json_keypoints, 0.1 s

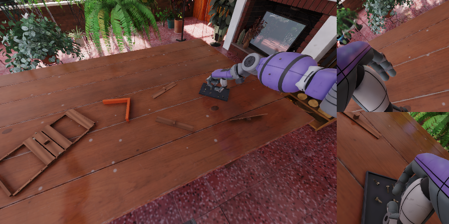R 581 -461 23, 8 3 -100, 93 36 9, 5, tips 17 33 107, 18 61 108, 6 44 74, -10 40 66. L 686 393 244, -1 -2 -100, -96 -28 1, 58, tips 15 -10 124, 21 -83 125, 4 -83 125, -13 -84 122. Base. Head -23 50. Camera 176 -30 480, 59 -25 -77, -39 -92 0
{"right": {"points": [571.4, -463.9, 143.0, 569.8, -465.0, 22.4, 592.6, -456.1, 24.5], "thumb": [17.3, 32.8, 106.5], "index": [17.9, 61.2, 107.7], "middle": [6.2, 43.5, 73.9], "ring": [-9.8, 40.4, 66.1]}, "left": {"points": [687.2, 394.5, 364.3, 648.9, 381.8, 244.8, 723.7, 403.4, 243.9], "thumb": [15.2, -10.4, 123.9], "index": [21.1, -82.8, 125.4], "middle": [4.4, -83.4, 125.3], "ring": [-12.8, -83.7, 122.0]}, "base": [0.0, 0.0, 0.000], "head": [-0.404, 0.873]}

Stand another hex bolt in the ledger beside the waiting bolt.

{"right": {"points": [570.8, -460.5, 139.0, 569.2, -461.6, 18.4, 591.8, -452.3, 20.5], "thumb": [17.4, 33.2, 106.6], "index": [17.6, 61.3, 107.6], "middle": [6.1, 43.5, 74.0], "ring": [-9.8, 40.4, 65.6]}, "left": {"points": [687.2, 394.5, 364.3, 648.8, 381.8, 244.8, 723.8, 403.4, 243.9], "thumb": [15.4, -10.5, 124.0], "index": [21.1, -83.0, 125.4], "middle": [4.4, -83.1, 125.3], "ring": [-12.8, -83.3, 122.0]}}
